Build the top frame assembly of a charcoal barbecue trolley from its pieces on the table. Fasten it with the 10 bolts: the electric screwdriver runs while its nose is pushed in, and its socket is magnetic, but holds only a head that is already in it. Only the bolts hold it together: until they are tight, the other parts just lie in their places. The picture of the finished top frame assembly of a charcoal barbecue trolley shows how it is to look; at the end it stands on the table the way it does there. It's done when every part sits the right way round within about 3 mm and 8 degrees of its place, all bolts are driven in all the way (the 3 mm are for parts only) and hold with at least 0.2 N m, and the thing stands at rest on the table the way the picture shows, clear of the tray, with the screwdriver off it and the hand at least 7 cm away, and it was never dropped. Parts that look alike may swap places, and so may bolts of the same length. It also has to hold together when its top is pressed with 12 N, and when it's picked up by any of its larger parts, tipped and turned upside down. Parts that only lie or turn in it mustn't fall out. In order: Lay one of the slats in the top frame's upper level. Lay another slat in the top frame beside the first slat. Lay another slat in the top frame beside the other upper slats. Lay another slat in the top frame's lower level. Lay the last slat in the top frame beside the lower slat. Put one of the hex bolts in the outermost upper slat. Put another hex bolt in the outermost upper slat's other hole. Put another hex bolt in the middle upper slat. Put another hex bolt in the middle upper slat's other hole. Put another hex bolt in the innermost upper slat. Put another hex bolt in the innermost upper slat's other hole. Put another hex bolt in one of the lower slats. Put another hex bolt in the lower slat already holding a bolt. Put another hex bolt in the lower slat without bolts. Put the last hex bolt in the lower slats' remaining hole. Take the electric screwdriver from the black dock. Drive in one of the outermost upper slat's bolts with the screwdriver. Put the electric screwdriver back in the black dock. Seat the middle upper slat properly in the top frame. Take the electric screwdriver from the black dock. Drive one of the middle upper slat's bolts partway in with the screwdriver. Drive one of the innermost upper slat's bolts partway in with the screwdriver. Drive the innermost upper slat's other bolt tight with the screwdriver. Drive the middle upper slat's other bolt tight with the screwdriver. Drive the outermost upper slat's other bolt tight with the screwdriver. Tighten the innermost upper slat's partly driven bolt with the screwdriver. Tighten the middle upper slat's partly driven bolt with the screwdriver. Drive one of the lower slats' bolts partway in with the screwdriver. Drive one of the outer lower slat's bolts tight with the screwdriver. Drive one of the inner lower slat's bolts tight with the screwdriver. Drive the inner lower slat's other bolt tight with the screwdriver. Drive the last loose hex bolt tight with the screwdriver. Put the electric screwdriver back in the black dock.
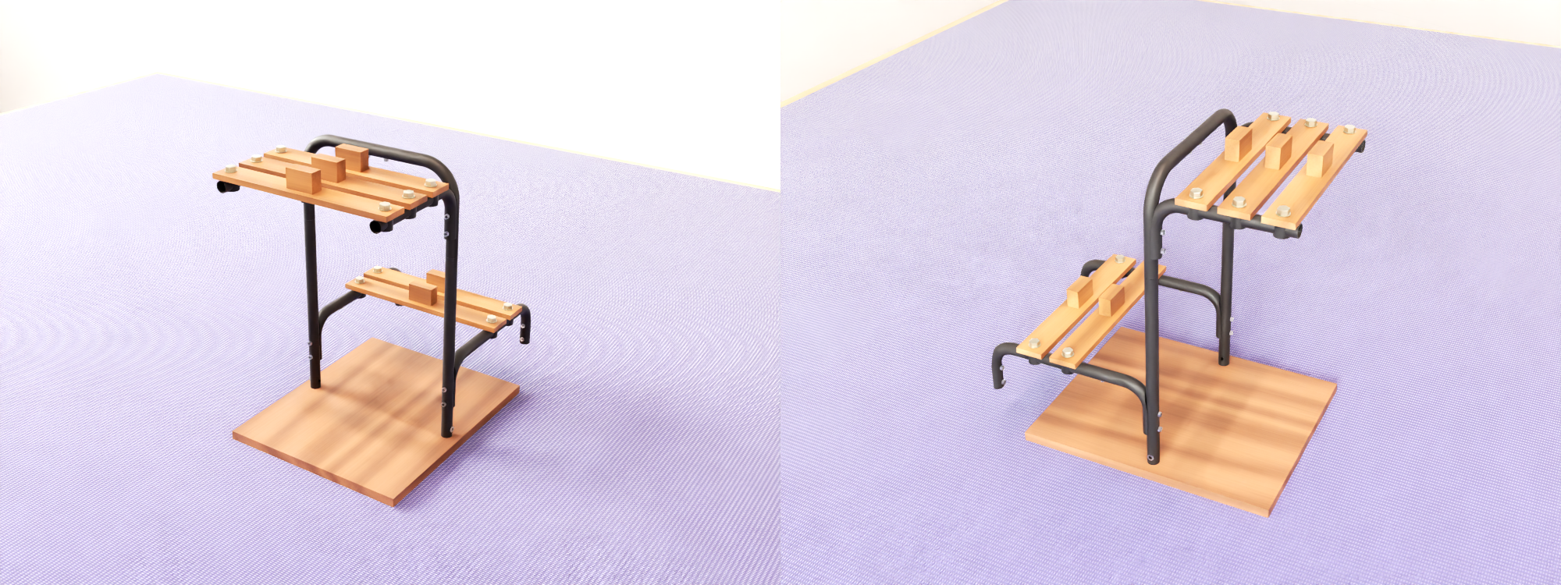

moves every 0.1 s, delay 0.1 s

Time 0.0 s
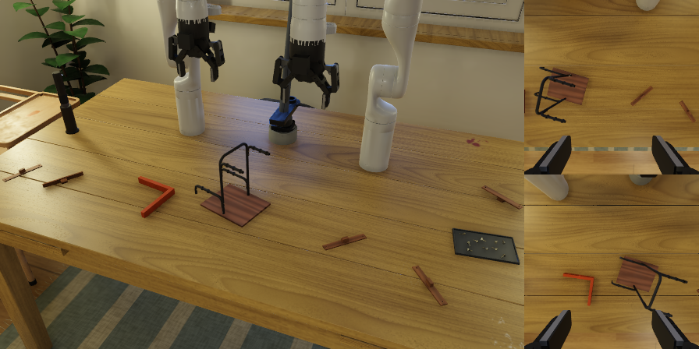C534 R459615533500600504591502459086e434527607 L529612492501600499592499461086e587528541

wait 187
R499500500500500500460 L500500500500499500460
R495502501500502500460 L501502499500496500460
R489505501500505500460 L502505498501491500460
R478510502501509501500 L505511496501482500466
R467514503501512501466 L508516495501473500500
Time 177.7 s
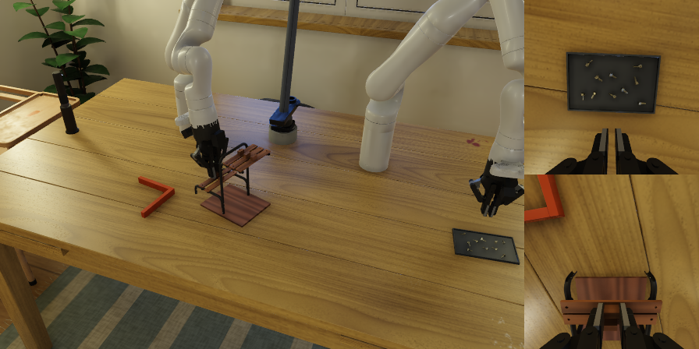C534 R467681521509599490566502575017e476543579 L642682478499600500403499524008e634542526

hold
R500502500
hold
hold
hold
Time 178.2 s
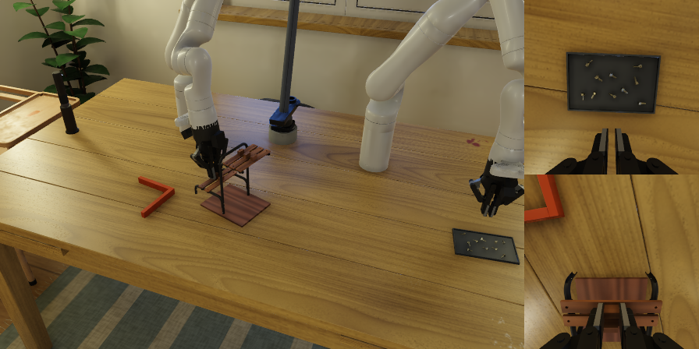C534 R467681521510599490566501575017e476543578 L642682478499600500403499524008e634542526

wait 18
R500501500500500500515
R500501500500500500508
hold
hold
hold
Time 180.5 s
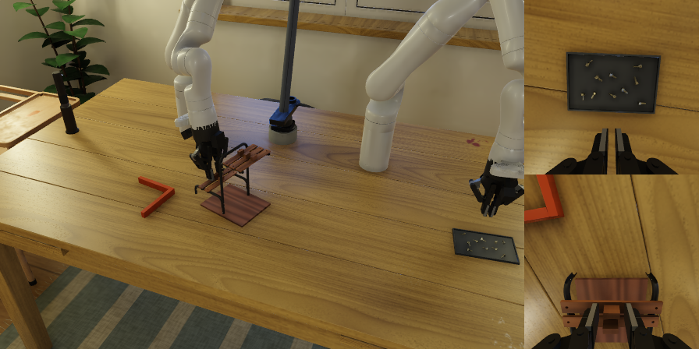C534 R467682521510599490566501575030e476543578 L642682478499600500403499524008e634542526

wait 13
L499500500500499500500
L498500498500495500500
L496501497500490500500e500501497
L494502495500485500500
L492504495500481500500
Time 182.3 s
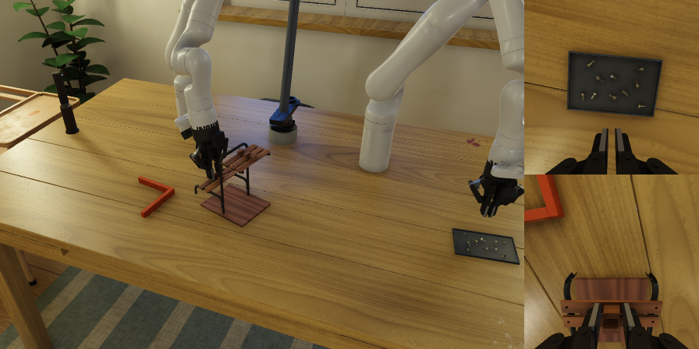C534 R467682521510599490566501575025e476543578 L641682477499600500401499517008e634542526

L492504493500477500500
L490504493500474500500
L490503492500472500500
L490504493500471500500
L490506492500471500500
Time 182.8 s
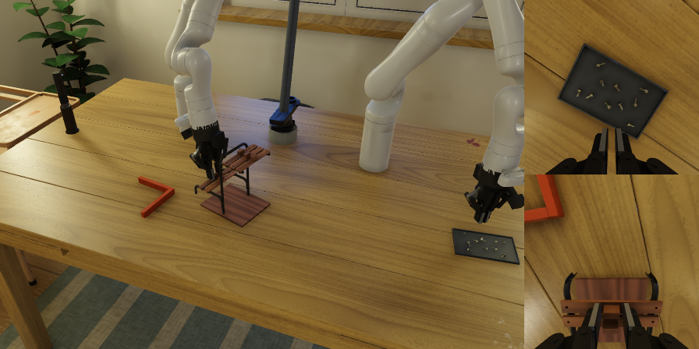C534 R467681521509599490566501575025e476543578 L637684473499600500404499473008e629542520

L491512494500477500500
L495517495500485499500
L497518499500492500500e507510487
L498514499500497500500
L500509500
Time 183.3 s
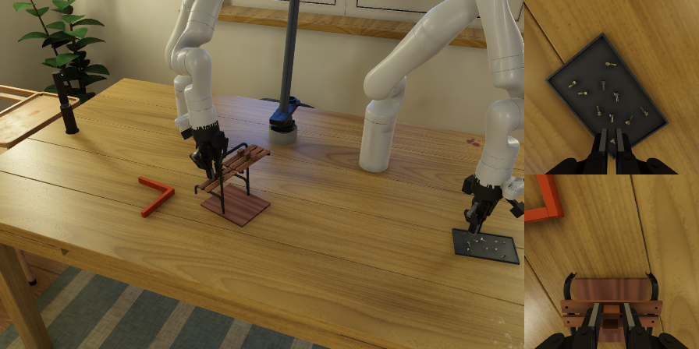C534 R467682521509599490566501575025e476543578 L635691469499600500420499440008e627546512

hold
L500500500
hold
hold
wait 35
Le504501502
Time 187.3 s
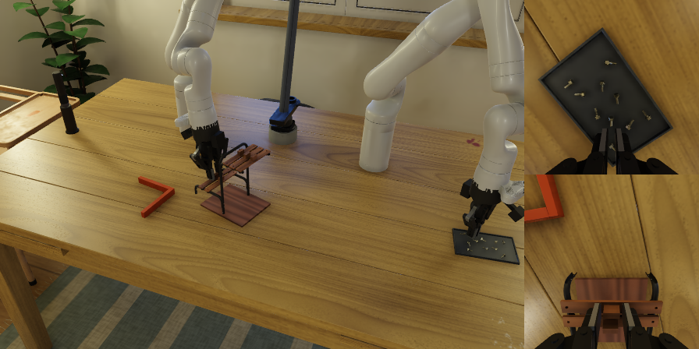C534 R467682521510599490566501575025e476543578 L634693469499600500420499440008e628547510

L500503500
L500506500500501500500
L500507501e508505498
L500505500
L501505501
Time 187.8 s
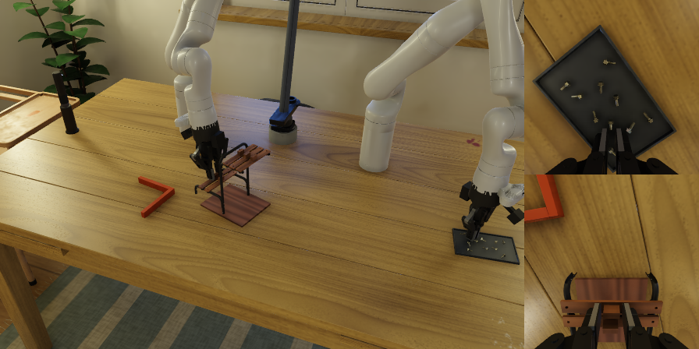C534 R467682521510599490566501575025e476543578 L634695469499600500420499440008e631548510

L500505500e506504499
hold
hold
hold
hold
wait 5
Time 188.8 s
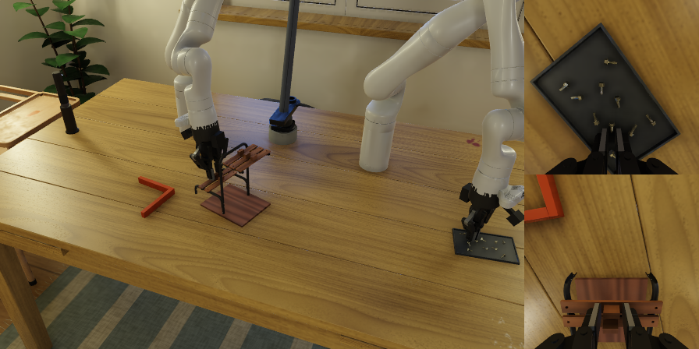C534 R467682521510599490566501575025e476543578 L635696469499600500420499440008e633549510

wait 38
L500500499
Le506501503
hold
L501501500
L500501500
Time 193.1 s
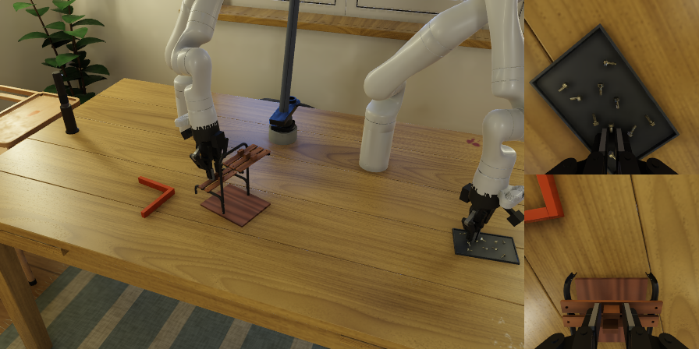C534 R467682521510599490566501575025e476543578 L635696469499600500420499440008e635550511

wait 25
L500501500500500500495
hold
hold
hold
hold
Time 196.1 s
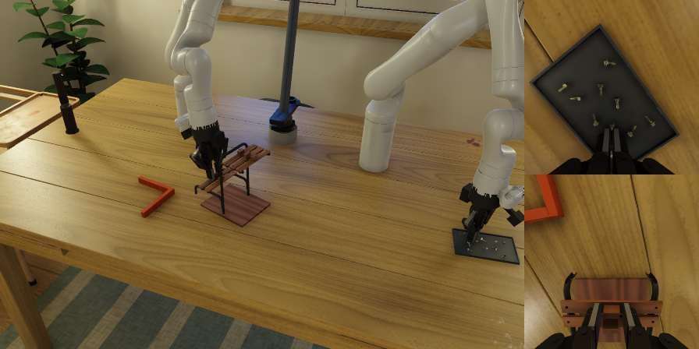C534 R467682521510599490566501575025e476543578 L635696469499600500420499440002e635550511

hold
hold
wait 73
R500498501 L500499500
R499492501 L500494500
R500485502 L500487500500501500500
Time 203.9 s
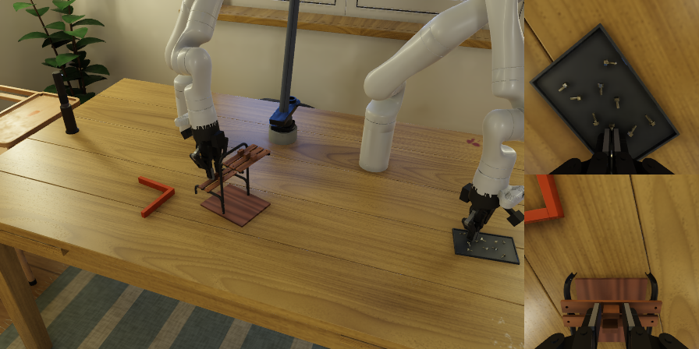C534 R467681521509599490566501575025e476543579 L635696469499600500420499440002e635550511

R507477505500500498500 L497478502501505501500
R517473510500500496500 L491475505503512503500e505491520
R530474514500500494500 L484479508505521505500e519500518
R539478518500500492493 L479487511508528507500e531511512
R542481518500500492500 L478492512507531508500
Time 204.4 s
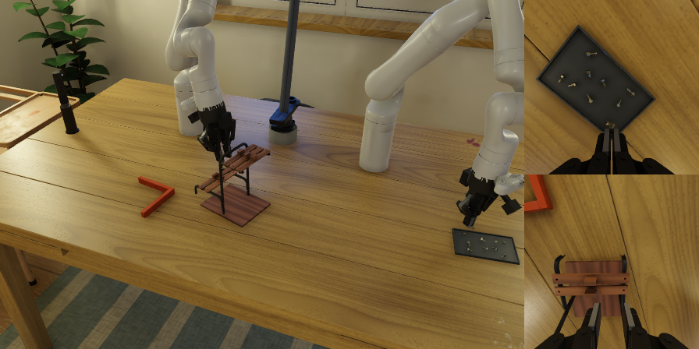C534 R474670525515598489566498575025e472537590 L630686471496600504410498456002e637546519

R541482516500500492500 L479494512507531509500
R541483516500499491500 L478494513506531511500
R541483517500499491500 L478493513506531512500
R542483517500500491500 L477493513505531513500
R544483515500500491500 L478494513504531514500
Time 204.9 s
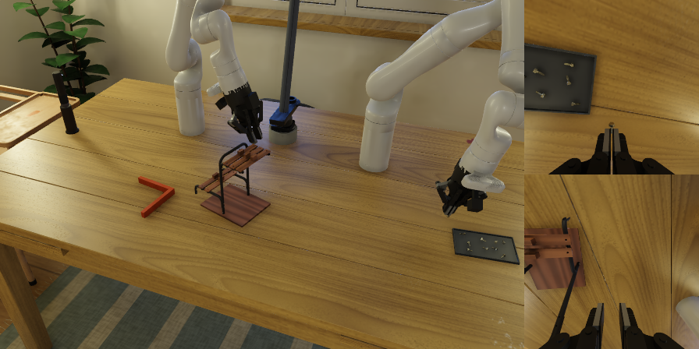C534 R499659536532594489565487575018e467532602 L616681480485596522403482516002e649553520

R545484511501500490500 L478494513504531515500e518520492
R548486505500500489500 L477494513503531516500
R549489499500500489500e511504496 L476493513503531517500
R550495491500499488500 L476493514502530519500
R549499483500499487500 L475493514502530521500
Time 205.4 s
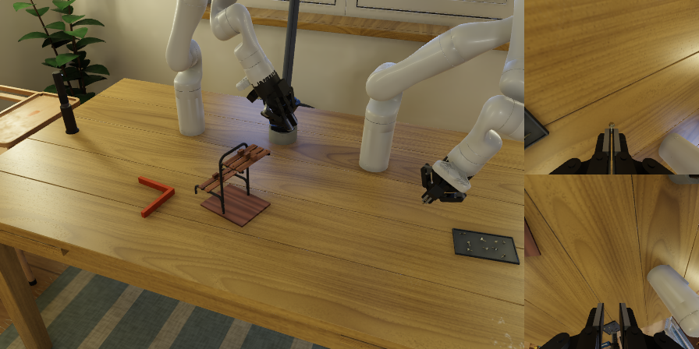C534 R524652539548587490561475575018e467531605 L604676488476589538436456563002e659564517

R546504474500500488500 L474493515501531522500
R544507468500500488500e530522465 L473492515500531523500
R540511463500500488500 L473492515499530525500
R538512460500500488500 L474492515499529526500e514540484
R537513459500500488500 L476492514498526525500
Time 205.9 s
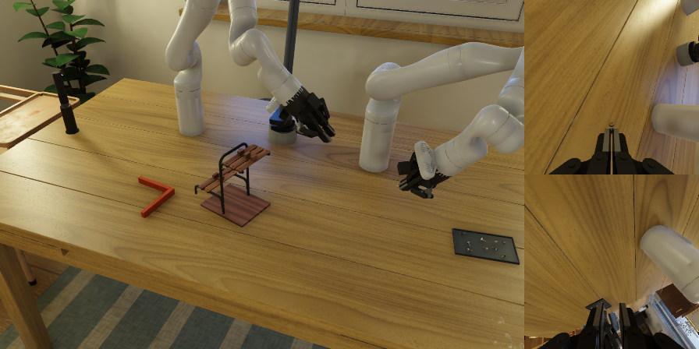C534 R548655524565575491554462575018e481541590 L592671497467578553501444583002e669582510

R537513459499500489500 L478493512498523523500
R536513461499501490500e521535464 L485496509499516517500
R534512465500501490500 L490497506499510511500
R529514474500500492500 L495498503500505506500
R523514483
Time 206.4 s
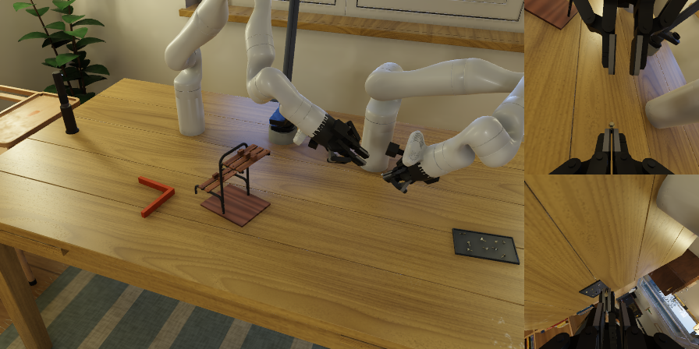C534 R568662505578563491547453575018e493558570 L585668502462568562544454577002e673598504

R518512491499501498500
R513509494
R507506497
hold
hold
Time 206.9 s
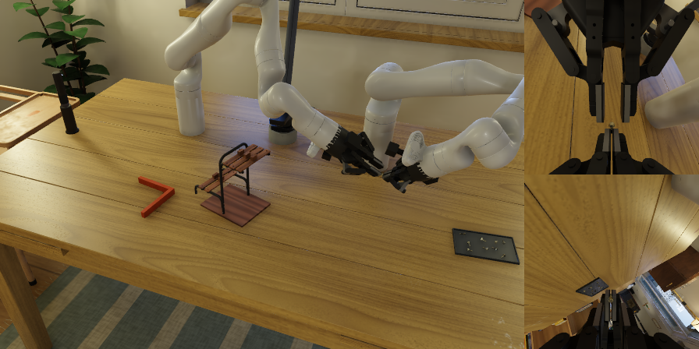C534 R576666502579560490545452575018e497566565 L585668502462568563545454577002e673600503

R499501500500500500500
R500501500
hold
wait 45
R504502499
R507504499e507506500
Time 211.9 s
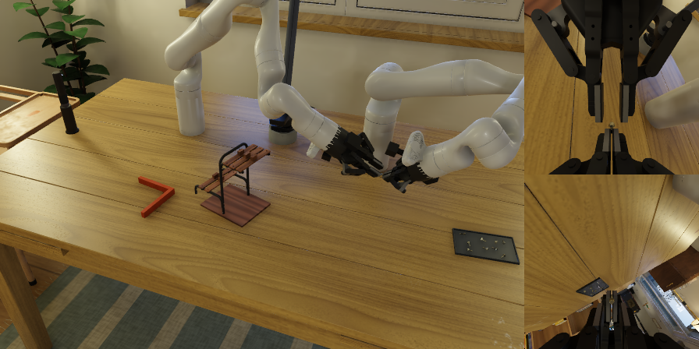C534 R576667501579560490545452575018e497566565 L585668502462568563545454577002e673600503

R508505500
R505502499
R503500499
hold
hold
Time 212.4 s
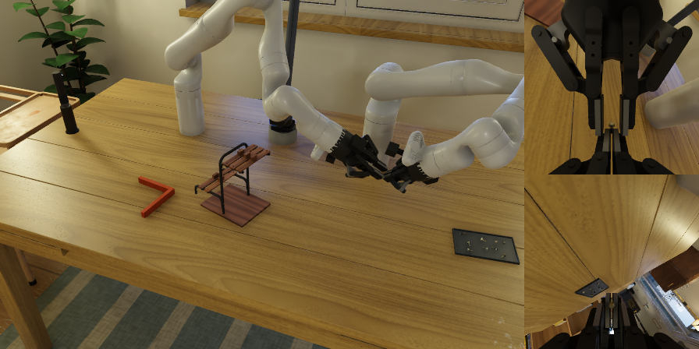C534 R579668501579560490545452575018e499568565 L585668502462568563545454577002e673600503

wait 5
R500500500500500500482
hold
hold
hold
hold
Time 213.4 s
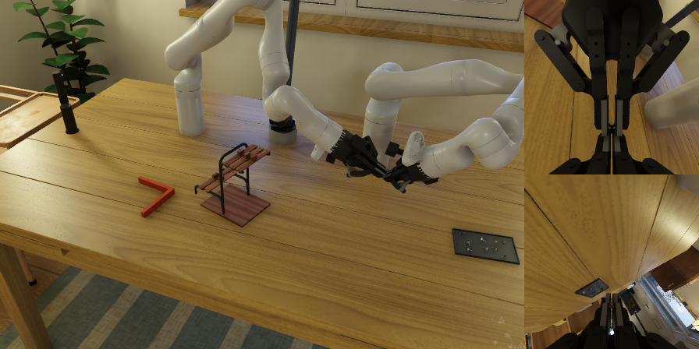C534 R579668501579560490546452575006e499568565 L585668502462568563545454577002e673600503

R500500500
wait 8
L499500500499500500514
L499500500499500500504
L500500500500500500500
hold
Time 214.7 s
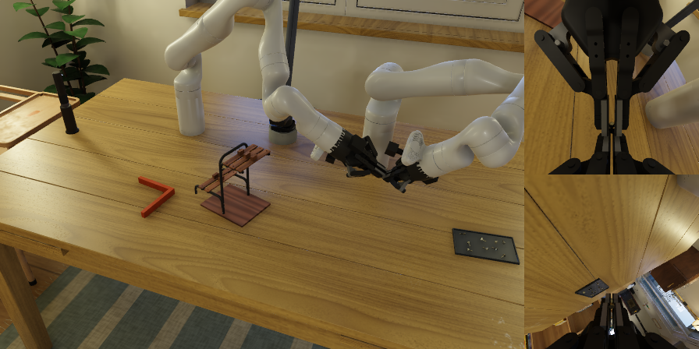C534 R578668501579560490545452575006e499568565 L585668502462568562544455577012e673599503

hold
hold
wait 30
R499499500 L501500500
R494496501 L505501498
R488492501498498501500 L512502494499500500500
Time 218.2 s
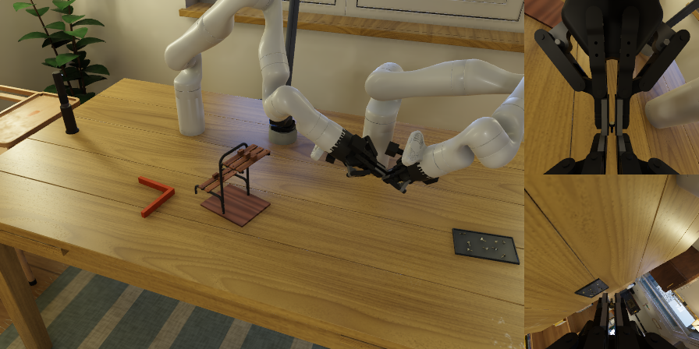C534 R578668501579560491545452575006e499568565 L585668502462568562545454577010e673599503

R480489501492493505500 L521504490498500499500
R474487503485487509500 L528506485495501498500
R471488503479480514500 L536509481489503496500
R472490503476475517500e498486517 L542511478484504494503
R472491503476472517500 L546512476481505492500
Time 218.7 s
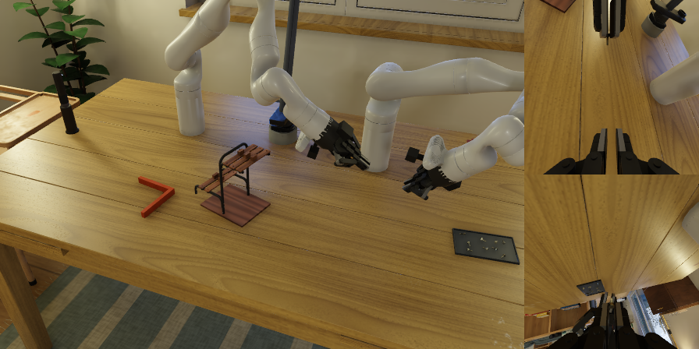C534 R566662502572569491531480593006e495560569 L600672495466577555545462581010e676600509

R471492504477471517500 L547512475480506491500e507483526
R470491503478470517500 L548512474480506490495
R472491504479468516500 L547513474481506490500
R471491503481467516500e499495507 L547513474481507490500
R470491502483466516500 L547513474481507490504
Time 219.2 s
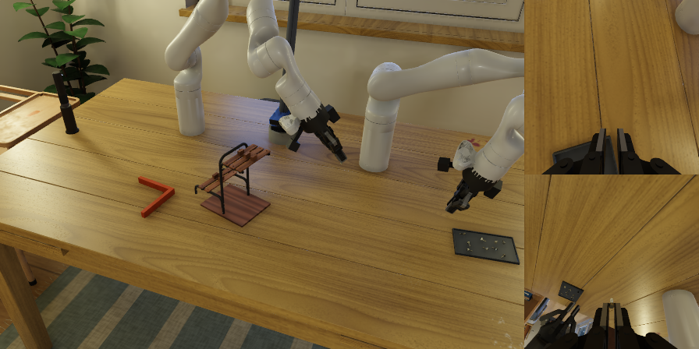C534 R553657504555583493482519596006e493554575 L622679484482594530549482585013e681594522

R471490503485464515500 L545512475481506490500
R471491503487463515500 L539513478484506491500
R471491503489464514500 L526516485489504493500
R471490503491464513500e499500500 L515519491493502496500
R472491502493465512500 L506517495496501498500
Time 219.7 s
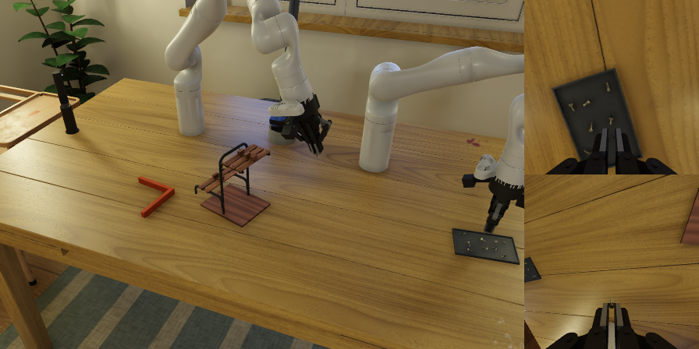C534 R538652506534594498423529557006e490552577 L644687473499600504556497583007e686595533

R474492502495466511500 L502514499
R475493503496466511500 L499508499
R476492503498467510500 L500504500
R476492503499467510500
R474492502501466510500e488500488
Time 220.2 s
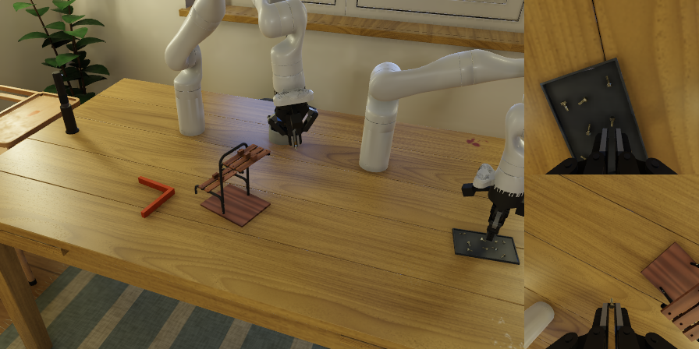C534 R522647508512599504401512490006e489552575 L645693472501600501557499582007e687599533

R475493503503465509500e480499483
R474491502504465508500e478500481
R475492502505467508500e481501482
R479499502505474507500
R484508502504482505500
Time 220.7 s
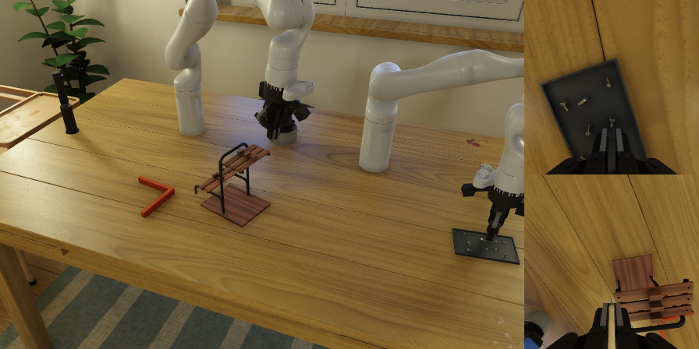C534 R508643510492599511425501434006e480551568 L645693472501600501557499582007e687599533

R490514502502491502500
R495513502
R499508502500500500500
hold
hold
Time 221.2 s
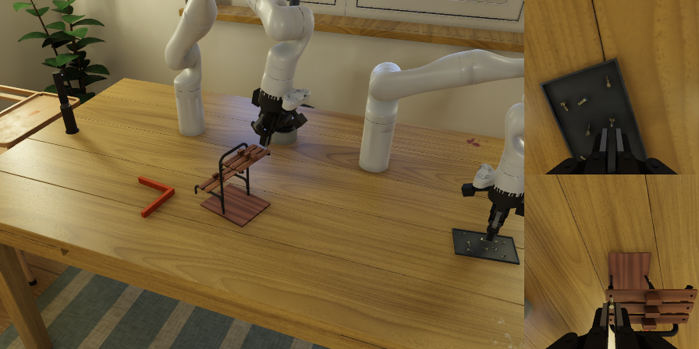C534 R504648511487598512433501425006e479552566 L645693472501600501557499582007e687599533

hold
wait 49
R499501500 L500501500500501500500
R499502501 L499503500500503500500
R498503502 L499505500500504500500
R499503502 L499506500
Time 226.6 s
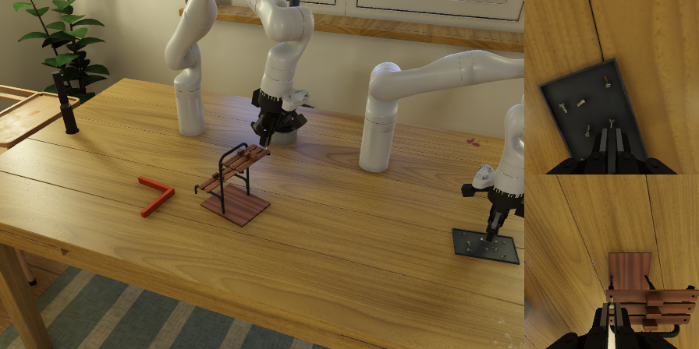C534 R504649512487598513433501425006e479552566 L645694472501600501559499581007e687599533

R500503501 L500506500
L500505500
R500501500 L500504500
hold
hold
hold
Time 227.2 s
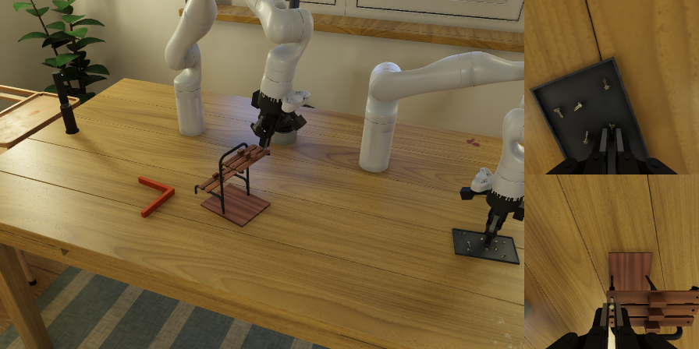C534 R504650512487598512433501425006e479552566 L645696472501600501560499580007e688601533

hold
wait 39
L500501500500500500495
R500502500499500499500
R500504500
hold
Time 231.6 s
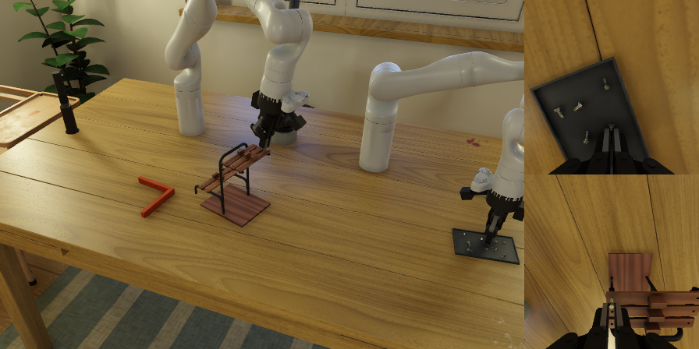C534 R504650512488599512433501425006e479552566 L645696472501600501560499580002e687601533

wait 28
R500501500
R500502500501500499500
hold
hold
hold
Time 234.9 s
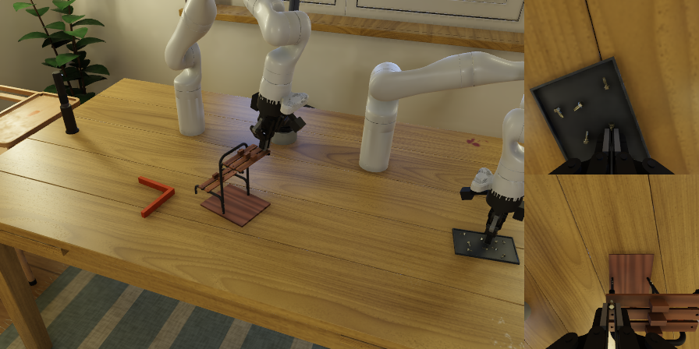C534 R504651512489599512433502425006e478552566 L645696472501600501560499580002e687601532

hold
hold
hold
hold
hold
hold
hold
hold
hold
hold
hold
hold
hold
hold
hold
hold
hold
hold
hold
hold
hold
hold
R500500499
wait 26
R500501500
hold
R500501500
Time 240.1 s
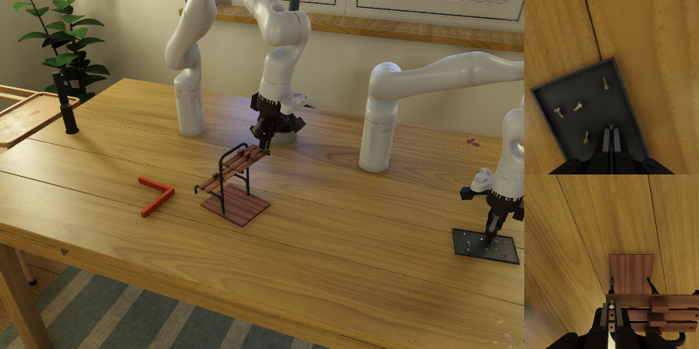C534 R504651512489599512433502425006e478552566 L645696472501600501560499580002e687601532

R500501500
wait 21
R500500500500500500515
R500500500500500500508
hold
hold
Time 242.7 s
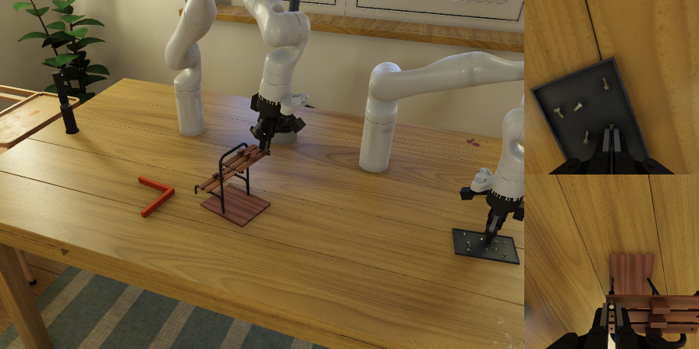C534 R504652512489599513433502425007e478552566 L645696472501600501560499580002e687601532

R500500500
hold
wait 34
R501496499 L500497500
R502490498 L500491500
R507483497499506499500 L497481501501499500500
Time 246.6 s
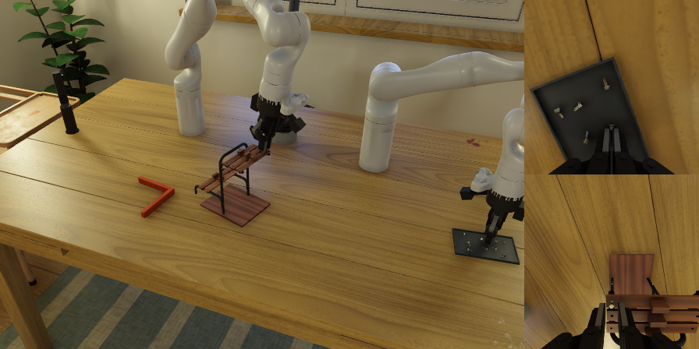C534 R504651512489599513433502425014e478552566 L645696472501600501560499580002e687601533

R512480496497513497500 L492475504503499502500
R518488496496522495500e507498508 L481476510506498504500
R522501498496529494500e517500514 L471481516510496506500
R523508498497532493500e517500513 L464485520513495507500
R522507497497531492500 L462487520514494507500
